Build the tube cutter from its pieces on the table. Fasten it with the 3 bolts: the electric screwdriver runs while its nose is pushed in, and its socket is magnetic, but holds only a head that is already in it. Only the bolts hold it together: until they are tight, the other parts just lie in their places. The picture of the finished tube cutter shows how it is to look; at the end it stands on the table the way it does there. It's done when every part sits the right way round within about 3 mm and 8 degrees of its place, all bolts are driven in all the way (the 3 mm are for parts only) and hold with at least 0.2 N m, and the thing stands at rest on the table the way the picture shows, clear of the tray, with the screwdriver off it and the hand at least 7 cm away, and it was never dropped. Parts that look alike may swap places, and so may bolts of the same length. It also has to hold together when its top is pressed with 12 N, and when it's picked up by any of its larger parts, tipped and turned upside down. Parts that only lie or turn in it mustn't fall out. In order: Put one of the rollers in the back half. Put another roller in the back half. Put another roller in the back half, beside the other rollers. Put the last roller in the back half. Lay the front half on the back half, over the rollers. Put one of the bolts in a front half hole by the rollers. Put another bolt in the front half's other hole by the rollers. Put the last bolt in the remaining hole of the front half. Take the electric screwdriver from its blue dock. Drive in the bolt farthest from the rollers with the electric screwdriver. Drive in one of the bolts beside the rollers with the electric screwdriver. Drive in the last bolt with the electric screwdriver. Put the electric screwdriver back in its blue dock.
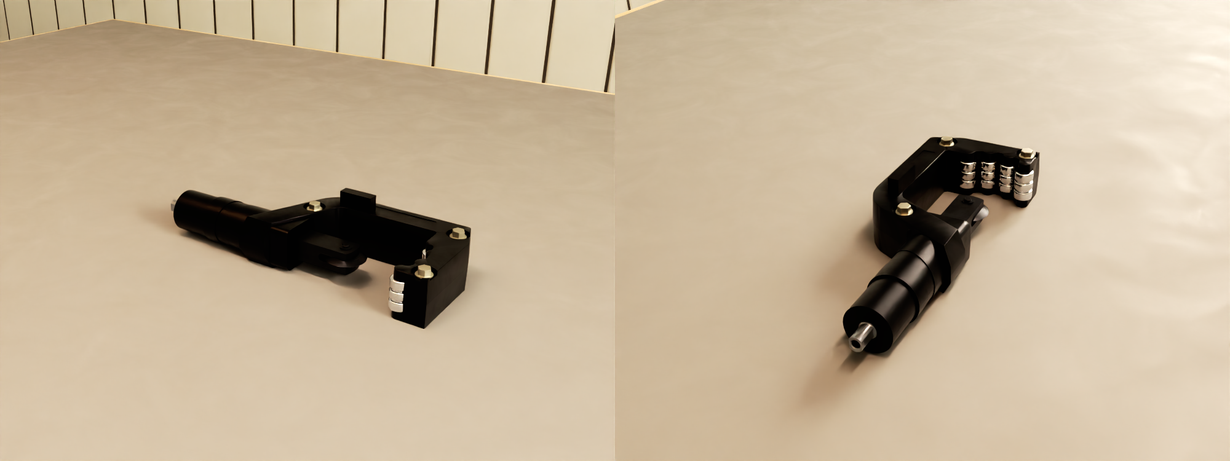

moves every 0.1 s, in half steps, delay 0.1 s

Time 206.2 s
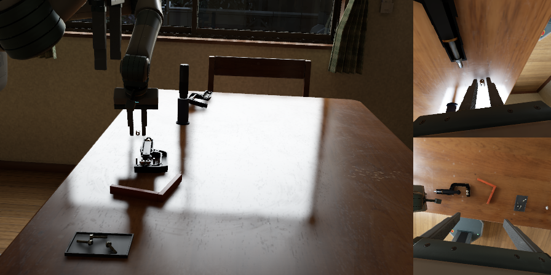C518 R447548520500600500495500400128e427518447 L451620619497587549400501492026e452518658

L498500501
L498500501500500500474
hold
hold
hold
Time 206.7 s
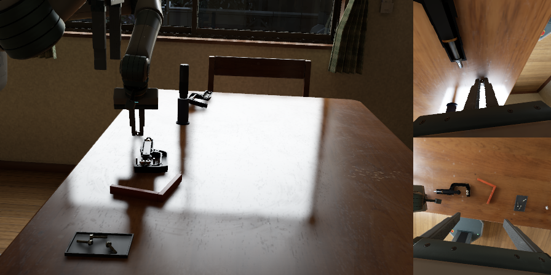C518 R447548520500600500495500400128e427518447 L451621619497587549400501492013e452518658

L499494503
L499484503
L499470503
L498454501
L498456501
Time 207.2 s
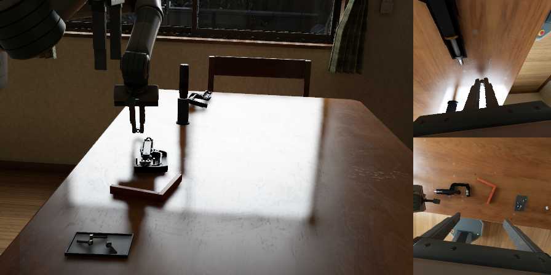C518 R448548520500600500495500400128e427518447 L451617620497587549400501492013e451516659

L498470501
hold
hold
hold
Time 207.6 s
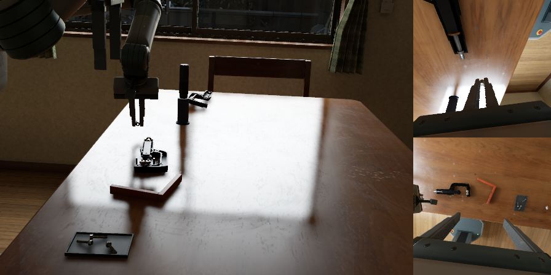C518 R447548520500600500495500400128e427518447 L451613620497587549400501492013e450512660

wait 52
L498496501
L498488501
L497474499
L498454496
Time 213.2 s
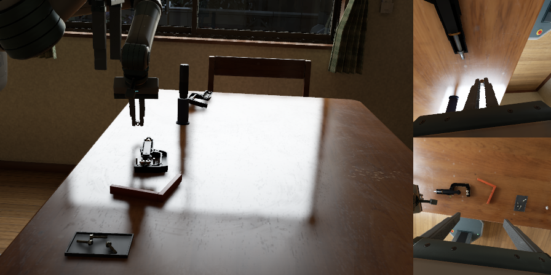C518 R448548520500600500495500400128e427518447 L451612620497587549400501492013e450512660

L499442492496502500500
L500444485489506500500
L503454472482512499500
L510472458473518499500e487482525
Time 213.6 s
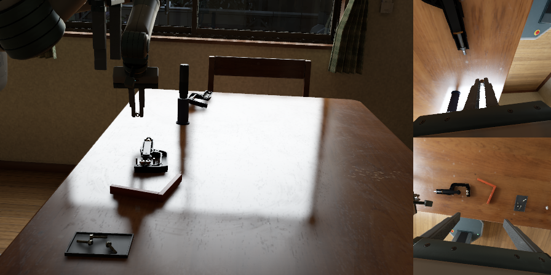C518 R447548520500600500495500400128e427518447 L451604618498588547400501493013e448507662

L513484446467522499500
L515490441463524501500
L516492438460524503500
L516492438460524505500
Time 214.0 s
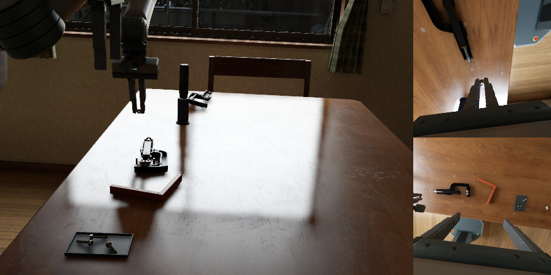C518 R447548520500600500495500400128e427518447 L453600609502595530400501506013e446504667

L517492440460524505500
L517492440461524506500
L517490440459524507500
L517490440460526509500
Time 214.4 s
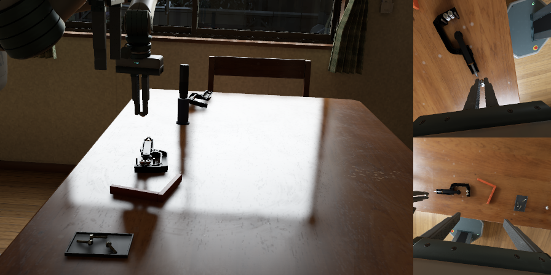C518 R447548520500600500495500400128e427518447 L457599598502600507402501520013e444509675

L517492440461526511500
L514494439462524513500e499544518
L514496439463524514500
L515500436463524514500
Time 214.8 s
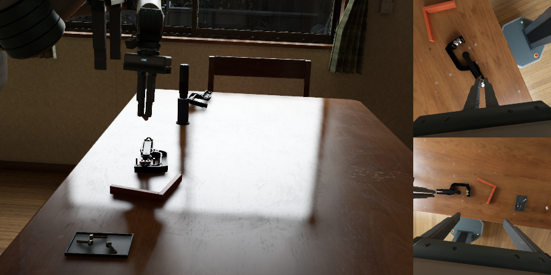C518 R447548520500600500495500400128e427518447 L460598588494598484407500536013e444516679

L515504436463524516500
L515504436464524518500
L515504434465524520500
L512504433465524520500
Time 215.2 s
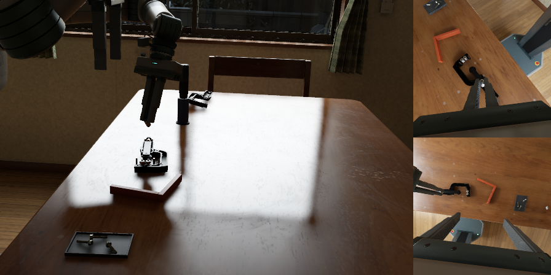C518 R447548520500600500495500400128e427518447 L463598576480591465413500549013e445527678

L509504432466524522500
L511504436467524524500
L514504437469524523500
L514504439469524525500
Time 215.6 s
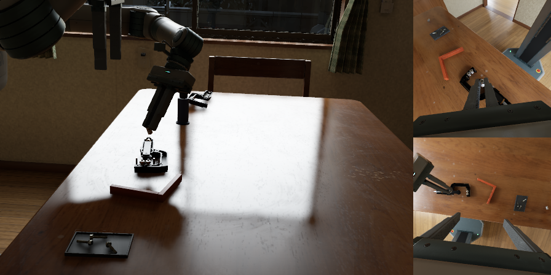C518 R447548520500600500495500400128e427518447 L465599565462579452422500562013e449540670

L514506439472524526500
L515508441475524527500
L514514448477520523500
L511526460482516519500
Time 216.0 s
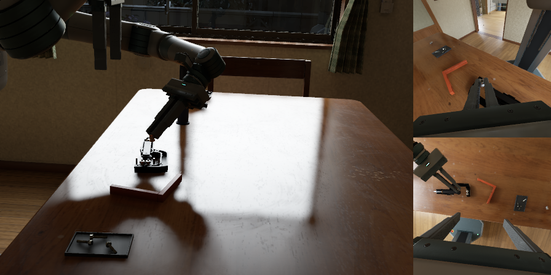C518 R448548520500600500495500400128e427518447 L468601554442562447432500573013e452552654

L504536474488510512500
L501536487494506507500
L498530495
hold
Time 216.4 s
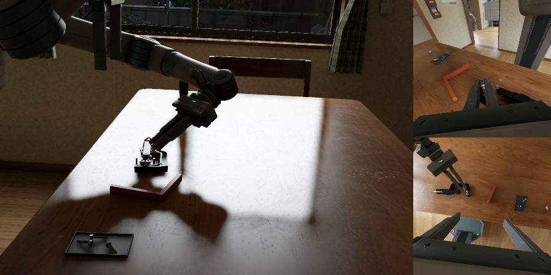C518 R448548520500600500495500400128e427518447 L470607548432551447438500579013e452560639

hold
L498500501
hold
hold
hold
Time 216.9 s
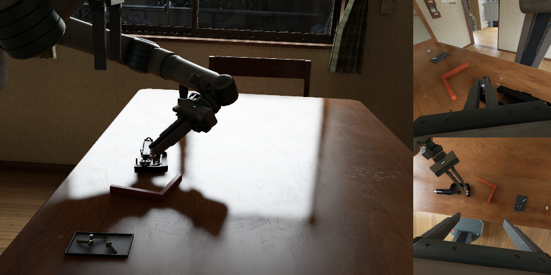C518 R447548520500600500495500400128e427518447 L470609548432551447439500579013e452561638

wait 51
L499498503500502500500
L501500502
hold
L500502500
L499500498
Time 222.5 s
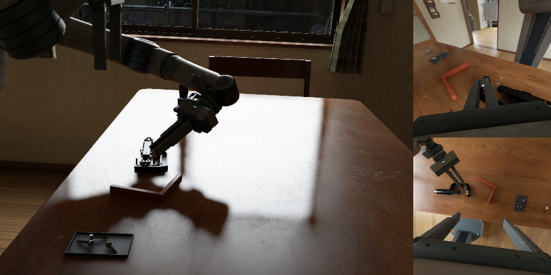C518 R447548520500600500495500400128e427518447 L470609548431551448439499579013e452561637

L499500498
L496500500
hold
L495500504
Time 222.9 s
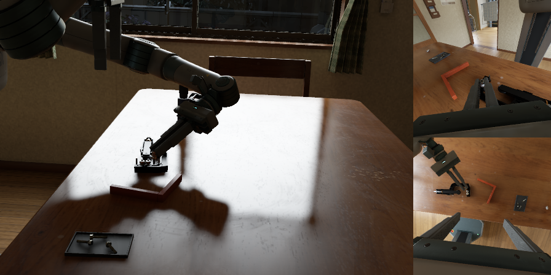C518 R447548520500600500495500400128e427518447 L471610547431551448439500579013e452561636

L498500505
L500498504
L501498502
L500498500
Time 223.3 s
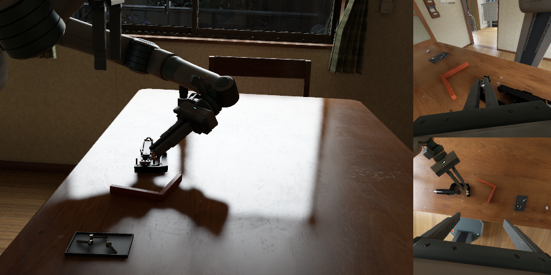C518 R447548520500600500495500400128e427518447 L470610547431551448439500579013e452561636

L499500498
L497500499
L496502500
L496504500
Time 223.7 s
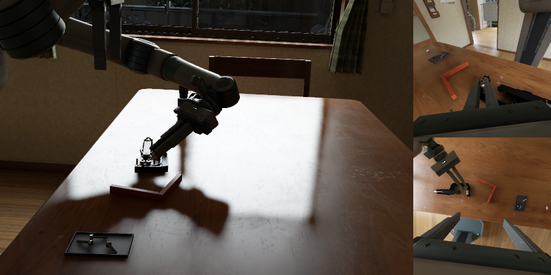C518 R447548520500600500495500400128e427518447 L471610547431551448439499580013e452561635

L496506502
L498508501
L497510499
L496512500
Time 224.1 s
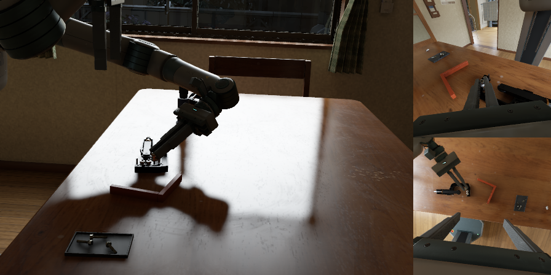C518 R448548520500600500495500400128e427518447 L471611547431551448439500579013e452562636

L496516500
L498498501500500500500
L498498501502500499500
hold
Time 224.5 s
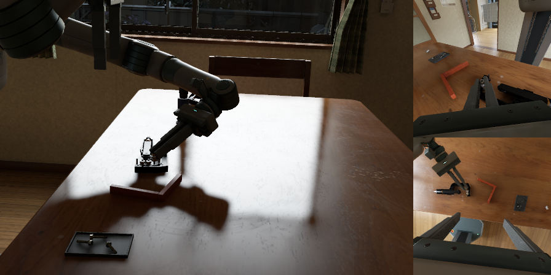C518 R447548520500600500495500400128e427518447 L470611547431550447439500579013e452562635

hold
hold
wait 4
L496498500
L496502500
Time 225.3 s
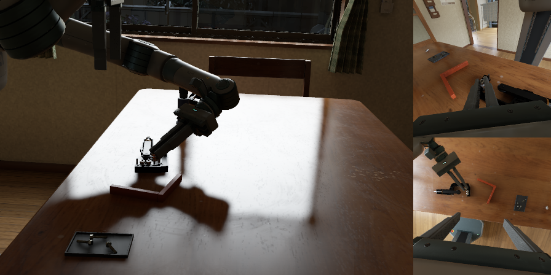C518 R447548520500600500495500400128e427518447 L470611547431550448439499580013e452562635

L496504500
L498510501
L498514501
L498518501
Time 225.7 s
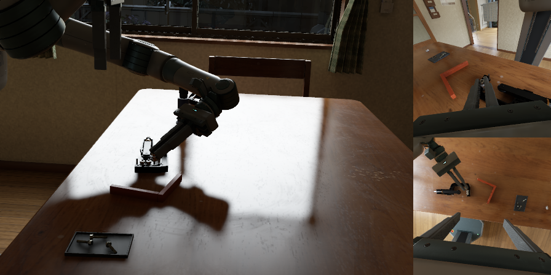C518 R447548520500600500495500400128e427518447 L470611547431550448439500580013e452562635

L498498501500500500500
L498500501501500497500
hold
hold
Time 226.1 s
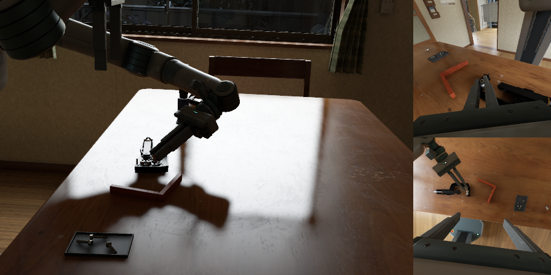C518 R448548520500600500495500400128e427518447 L471612547431550448440499580013e452563634

hold
hold
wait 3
L496496502
L496492502502500499500
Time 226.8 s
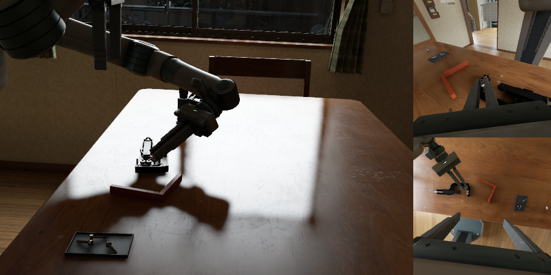C518 R448548520500600500495500400128e427518447 L471612547431550448440500580013e452562635

L496486502
L496484502
L497484503
hold
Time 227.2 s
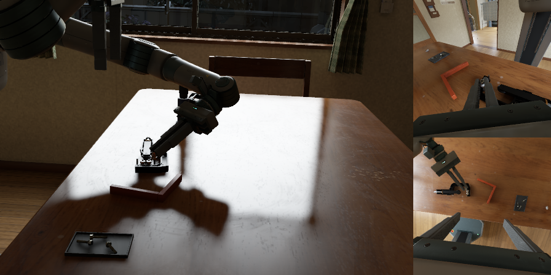C518 R447548520500600500495500400128e427518447 L471610547431551448440499580013e452561636

hold
hold
hold
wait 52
L499498503497496499500
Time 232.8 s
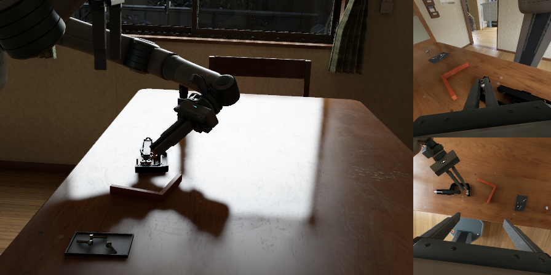C518 R447548520500600500495500400128e427518447 L471609547431551448440499580013e452561636

hold
L501500502497496499500
hold
L499500498
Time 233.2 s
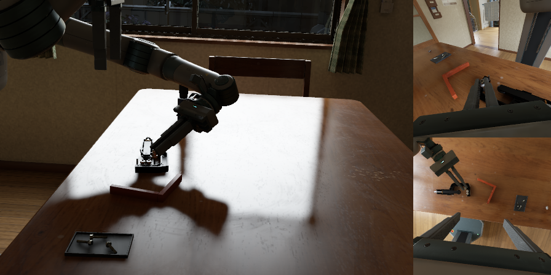C518 R447548520500600500495500400128e427518447 L471609548433551446438501578013e452561638

L497500497
L495500498
L495500502
L495500504
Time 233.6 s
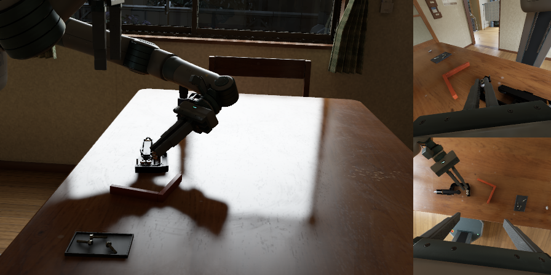C518 R447548520500600500495500400128e427518447 L471610547433550446438501578013e452562637

L498500505
L500500504
L501500502
hold
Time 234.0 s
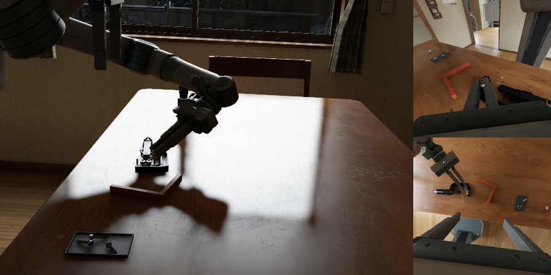C518 R447548520500600500495500400128e427518447 L471610547432550446438501578013e452562638

L498502501
hold
hold
L499502503
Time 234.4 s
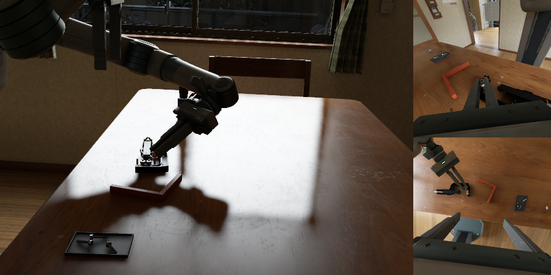C518 R447548520500600500495500400128e427518447 L471610547432550446438501578013e452562637

L499504503
L498508501
L498510501
L498512501
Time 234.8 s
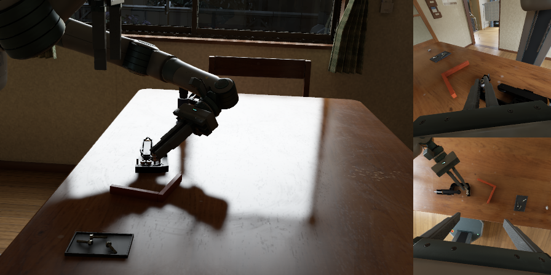C518 R447548520500600500495500400128e427518447 L471612547432550446438501578013e451563637

L498512501
L498512501
L496510502
hold
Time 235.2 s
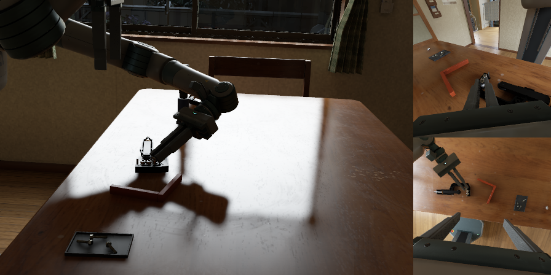C518 R447548520500600500495500400128e427518447 L471614547432550446438501578013e451564636

hold
hold
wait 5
L498498501500500500514
L498498501500500500505
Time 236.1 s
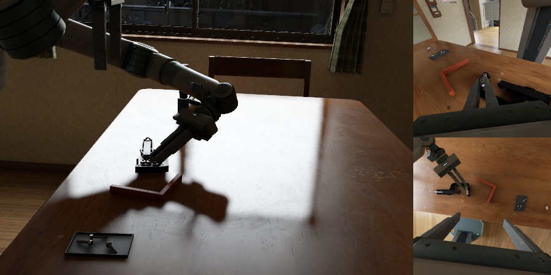C518 R448548520500600500495500400128e427518447 L471615547433551446438501578013e451564636

hold
hold
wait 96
R498498501500500500460 L496496502
R498502495501504502460e494500492 L496488502
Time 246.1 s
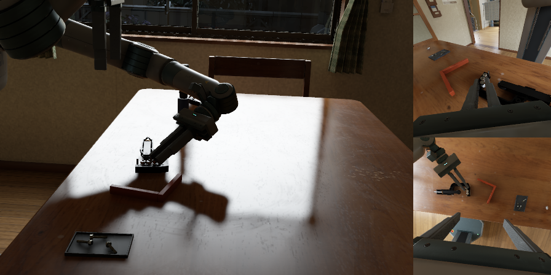C518 R447548520500600500495500400128e427518447 L471615547433550446438501578018e451564636

R497506484499512503460e485494481 L497476503
R496514467501522506460e469490466 L497456503
R497522453501530508460e457488453 L494440507
R500526441503538512500e444484444 L492434521501500497500
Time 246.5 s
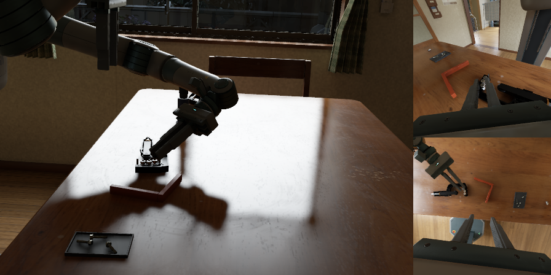C518 R447550516497600500486500401037e424517444 L471610548433551446438501578018e451562637

R501530434503542512500e436478441 L492436541504500494500
R499532430504544514500e432478441 L491448572507500490500
R498530431506544513500 L488456595510500489500
R496528432508544512500e440510450 L484466617511500486500
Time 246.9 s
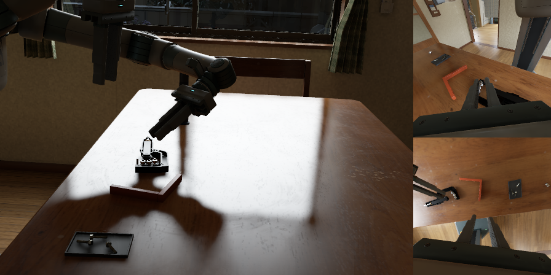C518 R448556504489599504461500408036e413513433 L470600556435555447438501578018e452556648

R495530430507544510500 L481472625513500485500e478458613
R498530431507544510500 L483472628513502485500
R499530430507544510500 L483468628513502485500
R500530432509544509500 L484468630512502484500
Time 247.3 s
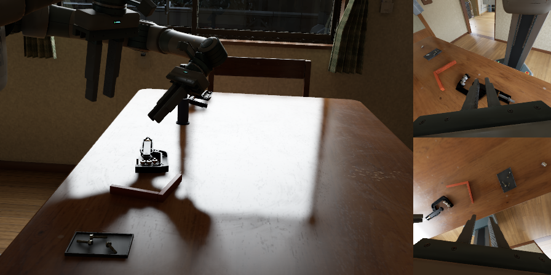C518 R448561491485598512438500422036e402516424 L467595577441565452438501578018e448549668

R500528432509544509500 L484470630512500484500e456456598
R498526433510542509500 L484470632513502485500
R498526433510542509500 L486470631515502485500
R498528433511544506500 L485472629515502485500
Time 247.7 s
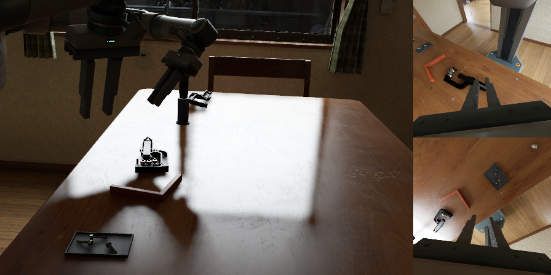C518 R448567479483596523419500441036e392521417 L464589600448574458438501578018e440541687

R498528433511544506500 L487472628515500485500
R500530432511544506500 L486474627513500485500e442466572
R502530431511544504500e445518479 L489474628512500484500
R504530430512544503500 L491474631512502484500e439468564
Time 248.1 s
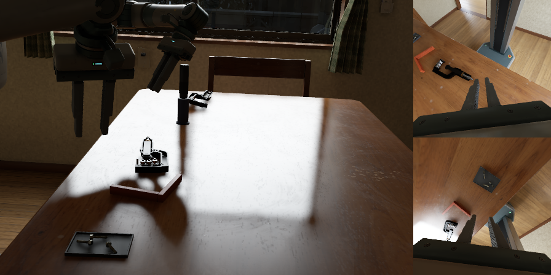C518 R448572467487593534406500465036e381525412 L462584623456582464437501578018e430535702

R503530429512544503500e444530483 L490476634515502485500
R503526429513544501500 L490470625515500485500e439470554
R501528429513544501500 L487474609514500487500
R501526429513544499500e443514486 L488476582510500489500
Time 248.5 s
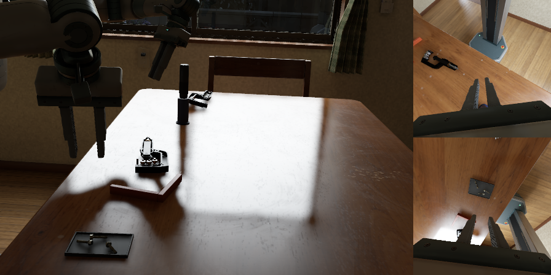C518 R449578454496590544400500492036e370529408 L461580646465589471438500578018e418530714

R501528429513544499500 L489484558
R499530430512544497500 L492494532503502497500
R498532431512544497500
R499528430512544497500 L499498503502500499500
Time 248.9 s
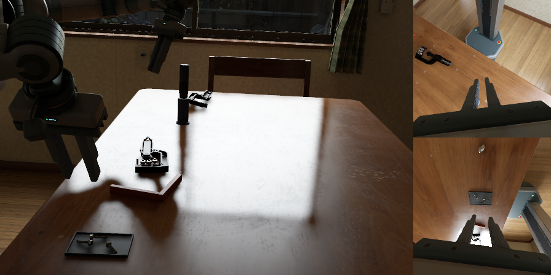C518 R450583441509586551402500519036e359531406 L459578655468591474438500578018e411527719

R501528429513544494500 L498498501
R501526429512544492500
R499528428512544492500
R498530431512544492500
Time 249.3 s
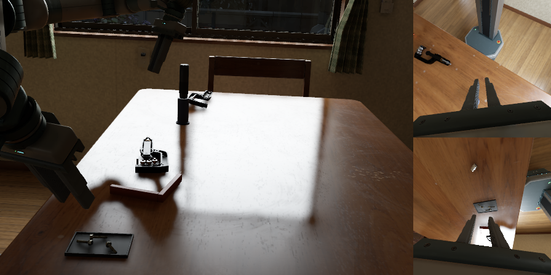C518 R450589429526581553410500544036e349532405 L459578655468592475438500578018e410527719

R500532432512544492500
R498530433509544491500
R498526433509544490500
R497528434509544490500
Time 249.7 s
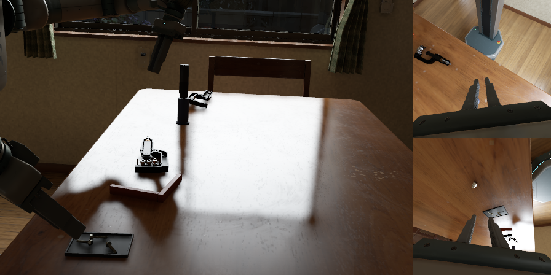C518 R451594416543576549425499567036e340533404 L459578655468592475438500578018e410527719

R495532439507542490500
R494542448505534491500
R496552462503526492500
R498564477502516495500
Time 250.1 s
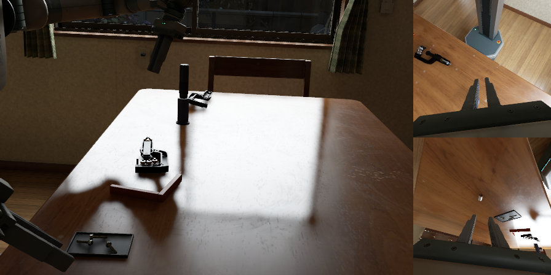C518 R450601406558571540443500582036e333532405 L459578655468592475438500578018e411527719

R500568491
R499558498
R500542500
R500522500
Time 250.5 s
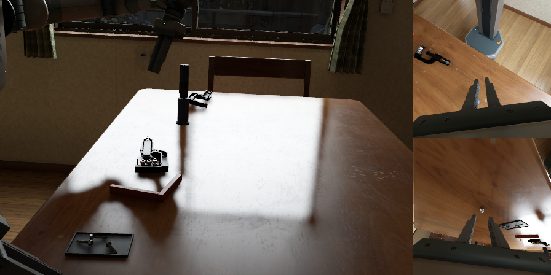C518 R450613403561570538447500585036e334533405 L459578655468592475438500578018e411527719

hold
R498500501
hold
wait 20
R498496501500502500490
